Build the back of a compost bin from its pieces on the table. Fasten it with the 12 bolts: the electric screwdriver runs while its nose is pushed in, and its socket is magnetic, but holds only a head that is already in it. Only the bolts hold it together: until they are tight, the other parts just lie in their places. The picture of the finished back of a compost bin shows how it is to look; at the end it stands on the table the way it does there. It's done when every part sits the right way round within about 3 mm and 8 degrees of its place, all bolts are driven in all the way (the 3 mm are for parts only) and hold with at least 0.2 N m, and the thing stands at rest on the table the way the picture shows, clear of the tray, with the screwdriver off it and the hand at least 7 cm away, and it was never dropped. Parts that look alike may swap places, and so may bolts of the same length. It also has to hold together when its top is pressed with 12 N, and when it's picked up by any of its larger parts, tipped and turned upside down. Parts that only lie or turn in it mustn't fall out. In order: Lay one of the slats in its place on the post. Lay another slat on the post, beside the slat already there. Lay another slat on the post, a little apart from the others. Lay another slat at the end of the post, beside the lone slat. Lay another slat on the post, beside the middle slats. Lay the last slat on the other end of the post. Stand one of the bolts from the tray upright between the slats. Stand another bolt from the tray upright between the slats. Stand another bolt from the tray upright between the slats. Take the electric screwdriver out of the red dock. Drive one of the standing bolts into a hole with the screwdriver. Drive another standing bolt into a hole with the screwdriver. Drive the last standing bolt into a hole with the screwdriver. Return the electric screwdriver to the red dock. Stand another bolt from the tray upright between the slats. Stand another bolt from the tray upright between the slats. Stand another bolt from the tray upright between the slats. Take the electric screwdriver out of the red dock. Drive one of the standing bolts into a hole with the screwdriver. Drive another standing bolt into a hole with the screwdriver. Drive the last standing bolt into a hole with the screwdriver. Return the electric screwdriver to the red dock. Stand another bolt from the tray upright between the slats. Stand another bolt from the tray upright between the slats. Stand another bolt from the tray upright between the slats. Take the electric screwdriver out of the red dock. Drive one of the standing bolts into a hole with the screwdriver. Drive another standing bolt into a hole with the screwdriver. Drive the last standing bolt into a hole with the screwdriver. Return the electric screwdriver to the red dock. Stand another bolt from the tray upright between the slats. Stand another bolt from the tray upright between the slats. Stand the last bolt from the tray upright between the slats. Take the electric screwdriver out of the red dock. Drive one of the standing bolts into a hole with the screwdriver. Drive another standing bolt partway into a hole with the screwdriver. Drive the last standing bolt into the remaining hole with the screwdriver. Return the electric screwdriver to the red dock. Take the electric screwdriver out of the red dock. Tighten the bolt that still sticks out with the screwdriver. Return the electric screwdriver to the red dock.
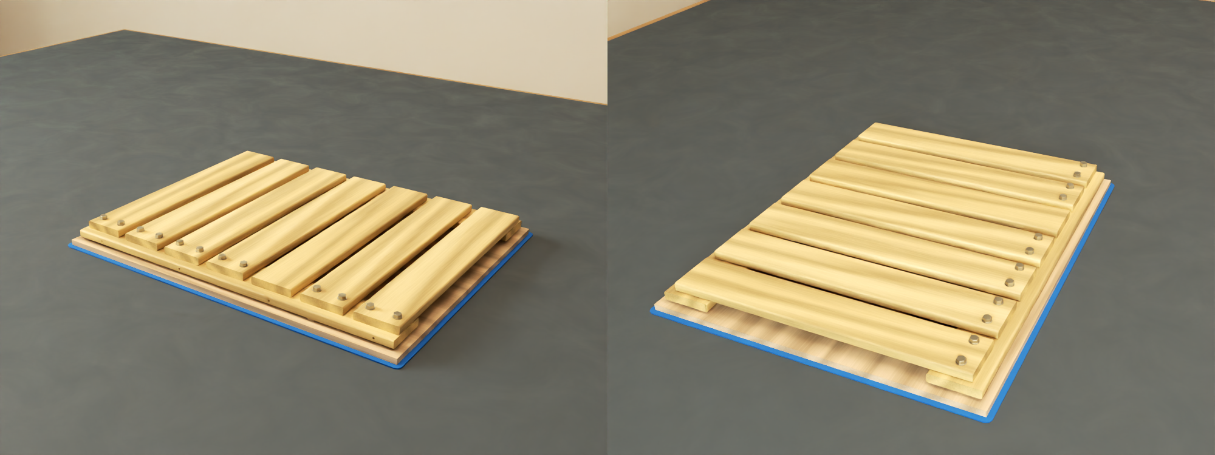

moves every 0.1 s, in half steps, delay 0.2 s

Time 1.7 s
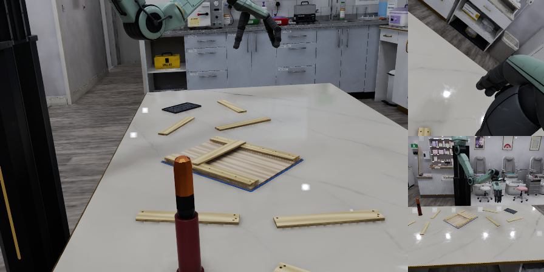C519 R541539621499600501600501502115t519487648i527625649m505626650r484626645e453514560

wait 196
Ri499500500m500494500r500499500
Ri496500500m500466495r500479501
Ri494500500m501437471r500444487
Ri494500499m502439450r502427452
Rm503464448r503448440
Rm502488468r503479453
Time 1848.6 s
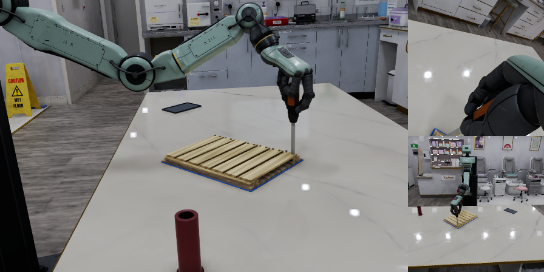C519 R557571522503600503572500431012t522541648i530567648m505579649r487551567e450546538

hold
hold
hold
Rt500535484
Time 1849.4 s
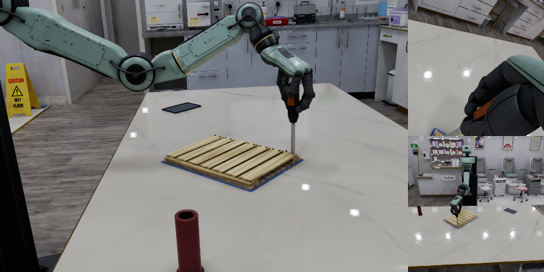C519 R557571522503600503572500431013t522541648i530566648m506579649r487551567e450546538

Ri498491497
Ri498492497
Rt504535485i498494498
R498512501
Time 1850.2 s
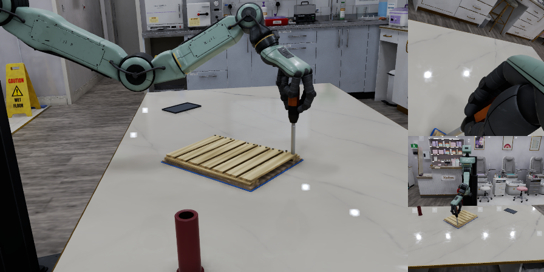C519 R556571522503600503572500430013t517541648i530565647m510581650r487551567e450546538

hold
R499512498i499492497m502471486
hold
Rt501533485
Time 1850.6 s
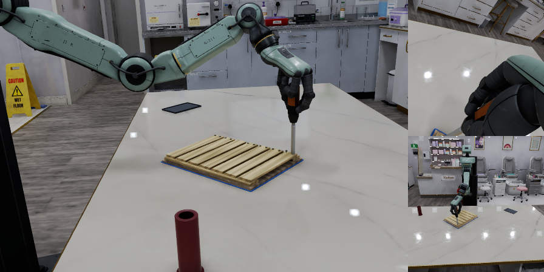C519 R557571522503600503572500431012t521543648i530567648m503580649r487551567e450546538

Rt500533485
hold
hold
hold
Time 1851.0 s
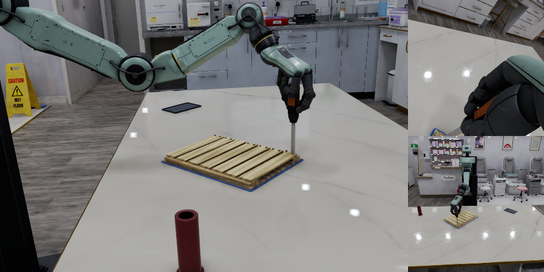C519 R556571522503600503572500431012t521542648i530566648m506580649r487551567e450546538

Rt499533485i498492497
hold
hold
hold
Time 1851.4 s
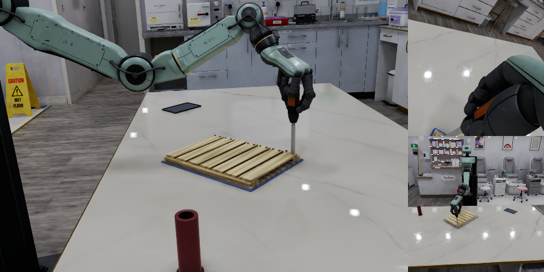C519 R556571522503600503572500430012t521542648i530566648m506580649r487551567e450546538

Rm501471485
Rt499533485
Ri498494498m498474488
Rt510534486i499501500m491472488
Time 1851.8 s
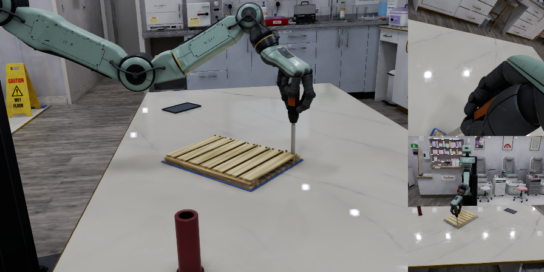C519 R556571522503600503572500430013t517541647i530564647m514582649r487551567e450546538

Rt512534486m491469486
Ri500499499m494467484
Rt508532486i499496498
hold
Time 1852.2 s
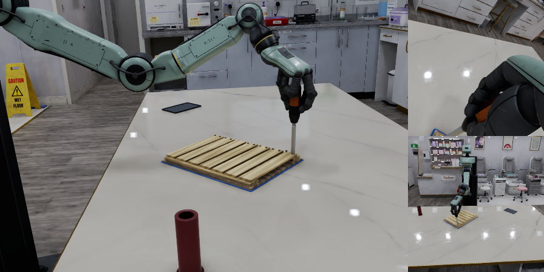C519 R557571522503600503572500431013t516543647i530565648m511583650r487551567e450546538

hold
Ri499496499
hold
Rt507533485
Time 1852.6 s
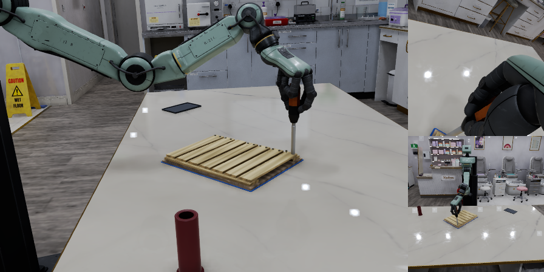C519 R556571522503600503572500431013t518542647i530565647m510583649r487551567e450546538

hold
hold
Rm496468484
hold
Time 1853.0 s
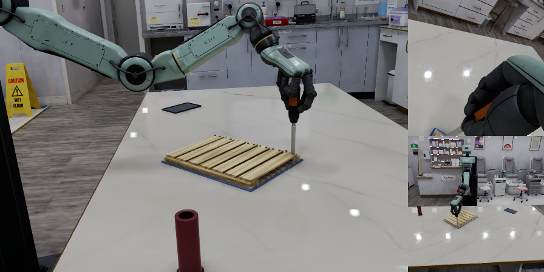C519 R556571522503600503572500431013t519542647i530565648m510582649r487551567e450546538

hold
hold
R500502500
R497492500
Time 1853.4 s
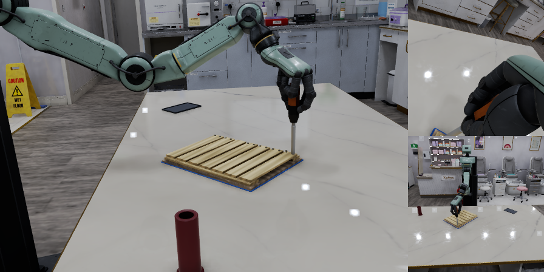C519 R556571522503600503572500431013t521542647i531566648m508581649r487551567e450546538

R499486498
R500480500
R500470500
R498470501
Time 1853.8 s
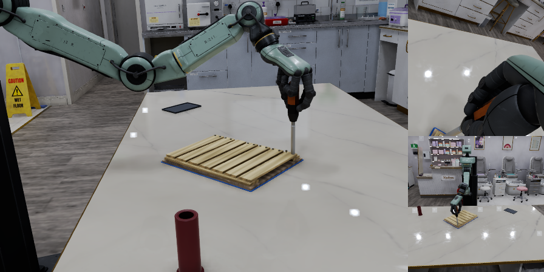C519 R556570522502600503572501431013t521542648i531566648m508581649r487551567e450545538

R501478502
R501480502t502533485
R500486500
hold
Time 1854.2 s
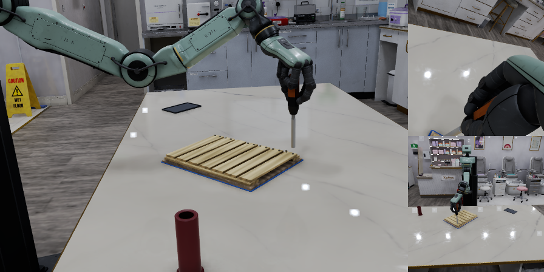C519 R557564522503600503572501431013t522542648i531566648m508581649r487551567e452543538

hold
hold
Rt501533485
hold
